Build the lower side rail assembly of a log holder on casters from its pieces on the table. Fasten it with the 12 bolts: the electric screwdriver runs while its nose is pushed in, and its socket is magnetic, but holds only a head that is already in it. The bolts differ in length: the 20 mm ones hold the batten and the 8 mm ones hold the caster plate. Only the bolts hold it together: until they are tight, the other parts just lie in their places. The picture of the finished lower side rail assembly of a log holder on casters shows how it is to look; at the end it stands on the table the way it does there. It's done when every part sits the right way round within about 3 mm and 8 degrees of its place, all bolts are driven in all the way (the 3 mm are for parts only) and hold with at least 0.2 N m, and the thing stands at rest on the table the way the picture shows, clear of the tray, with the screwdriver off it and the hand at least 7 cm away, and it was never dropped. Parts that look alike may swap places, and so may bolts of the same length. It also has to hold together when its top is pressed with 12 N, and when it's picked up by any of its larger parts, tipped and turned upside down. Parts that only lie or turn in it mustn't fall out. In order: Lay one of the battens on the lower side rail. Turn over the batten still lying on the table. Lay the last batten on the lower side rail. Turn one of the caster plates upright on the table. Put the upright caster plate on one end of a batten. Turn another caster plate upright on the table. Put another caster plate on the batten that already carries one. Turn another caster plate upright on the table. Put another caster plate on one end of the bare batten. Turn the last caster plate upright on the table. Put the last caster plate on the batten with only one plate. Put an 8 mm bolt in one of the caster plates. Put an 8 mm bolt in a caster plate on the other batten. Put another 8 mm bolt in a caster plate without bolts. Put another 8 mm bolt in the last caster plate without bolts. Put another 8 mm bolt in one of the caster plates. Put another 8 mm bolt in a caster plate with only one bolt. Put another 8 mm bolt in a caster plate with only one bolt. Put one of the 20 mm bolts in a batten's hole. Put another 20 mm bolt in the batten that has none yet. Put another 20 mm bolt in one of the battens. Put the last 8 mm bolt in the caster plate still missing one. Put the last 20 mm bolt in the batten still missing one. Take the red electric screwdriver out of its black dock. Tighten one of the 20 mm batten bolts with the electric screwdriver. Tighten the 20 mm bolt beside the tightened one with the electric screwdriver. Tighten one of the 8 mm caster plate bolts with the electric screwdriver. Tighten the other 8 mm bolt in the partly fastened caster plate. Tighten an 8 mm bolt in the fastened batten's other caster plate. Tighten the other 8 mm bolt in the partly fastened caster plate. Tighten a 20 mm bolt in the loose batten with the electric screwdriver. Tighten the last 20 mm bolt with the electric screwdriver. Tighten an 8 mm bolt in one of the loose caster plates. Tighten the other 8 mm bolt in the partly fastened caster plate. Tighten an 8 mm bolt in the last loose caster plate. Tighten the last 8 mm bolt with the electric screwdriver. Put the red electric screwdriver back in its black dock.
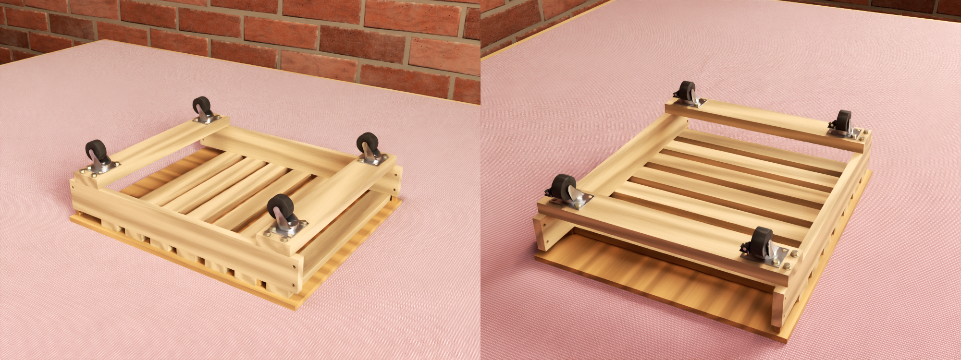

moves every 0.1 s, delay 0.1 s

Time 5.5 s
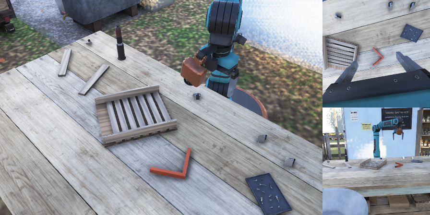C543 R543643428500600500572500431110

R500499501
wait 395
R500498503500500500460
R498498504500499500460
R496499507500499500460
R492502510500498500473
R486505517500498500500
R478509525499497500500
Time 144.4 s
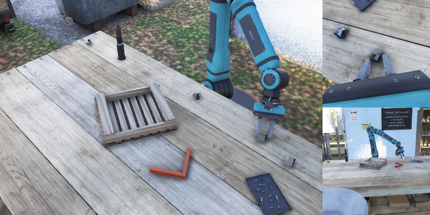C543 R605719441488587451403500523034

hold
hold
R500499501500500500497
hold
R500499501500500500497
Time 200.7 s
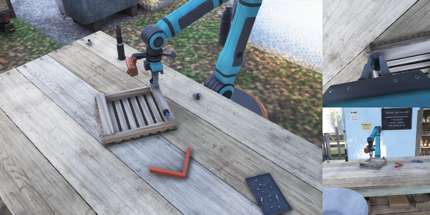C543 R492702509500600500531500405019

R500503501
R500502500
R501502500
R501502500
hold
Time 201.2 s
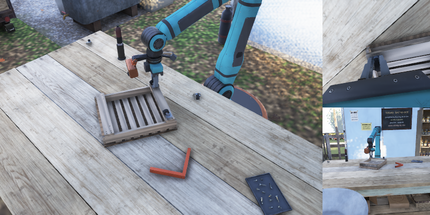C543 R492703509500600500531500405019

R500501501
hold
R501501501
R501500500
R501500500
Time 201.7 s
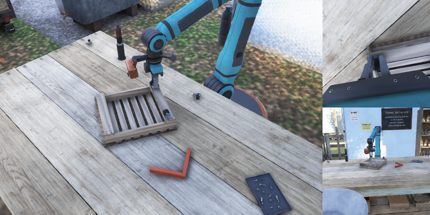C543 R492704509500600499531500405019

R501500500
hold
R501500501
R501500501
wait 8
R501500500500500500514
R501500500500500500511
hold
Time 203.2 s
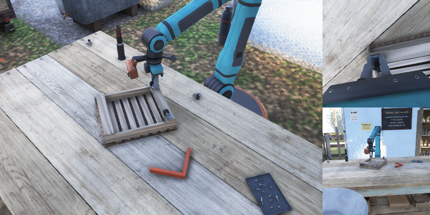C543 R492705509499600499531500405033

hold
hold
R501496501
R501493501
R501488501
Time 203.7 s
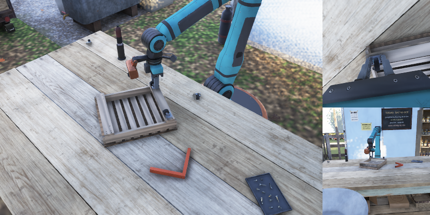C543 R493704509500600500531500405030

R500485500
R500481500
R501480501
R501481501
R501486501
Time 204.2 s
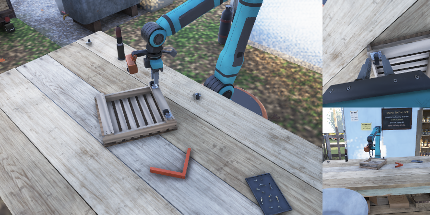C543 R493696509499600499531500405030

R500491500
hold
hold
hold
R501499501
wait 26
R501497501
R501494501500500500515
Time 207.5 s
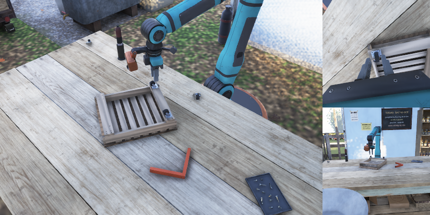C543 R492694509500600500531500405030

R499490502500499500500
R496487505500497499500
R490483513499495498500
R482480521499492498500
R474478532498490497500
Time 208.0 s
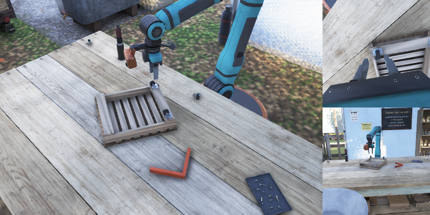C543 R490689511501600499535498406045

R467478538498488497500
R464481544497488497500
R462485546497487498500
R462490547497487498500
R462494547497487498500
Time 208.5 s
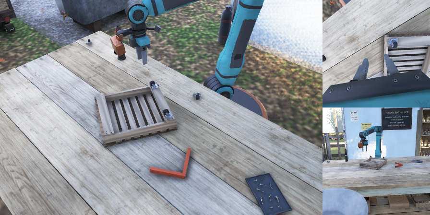C543 R475681530506600494552492415045

R461497547497487498500
R460498548496487499500
R460499548496487499500
R461499548496488500500
R461499548496488500500
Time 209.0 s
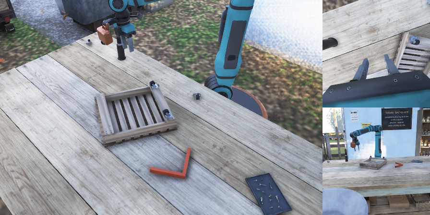C543 R457679551510599489568485428045

R461500548495487500500
R461500548495487500500
R461500547494487501500
R461499547494487502500
R461499547494487502500
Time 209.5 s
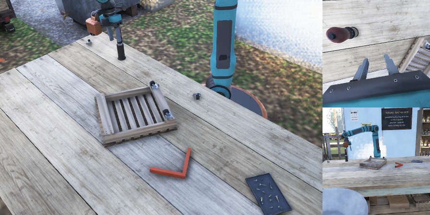C543 R438680573513598482581480445045

R462499547495488502500
R462499547495488503500
R462499547494488503500
R461500546494488504500
R461503546494488504500
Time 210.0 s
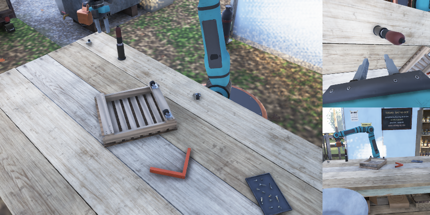C543 R420679595513596475591479464045

R462506546494488505500
R463512546493488505500
R464517545493488506500
R465524542494488506500
R468530539494488507500
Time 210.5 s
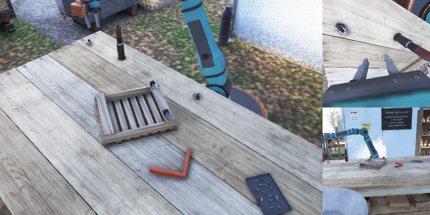C543 R402685616511594467597484485045

R472536534494488507500
R476538530494489508500
R482535523495490508500
R487529517496491508500
R491522511497492506500
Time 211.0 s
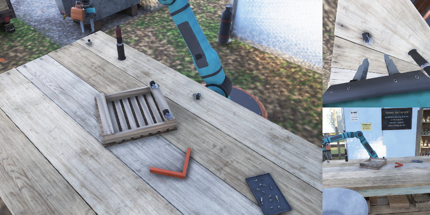C543 R391701630507591460600494504045

R494516508498494505500
R497512505
R500509503
R501506501
R501504500500500500500
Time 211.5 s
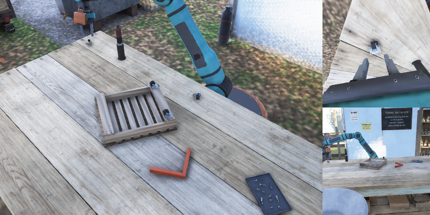C543 R388709633505591458599500511045

hold
hold
R502499500
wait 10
R501500500
R501504499
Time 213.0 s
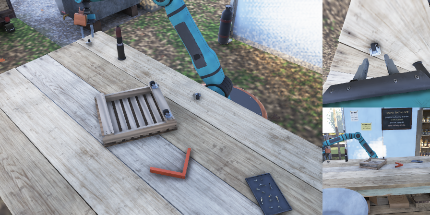C543 R388710633505591458599500511045

R501508498
R501510497
R501510497
R501508498
R501507499
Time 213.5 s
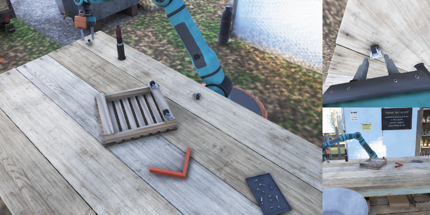C543 R388714632505591458599500511045

R501505500
R501504501
R501503501
R501503500
R501502500
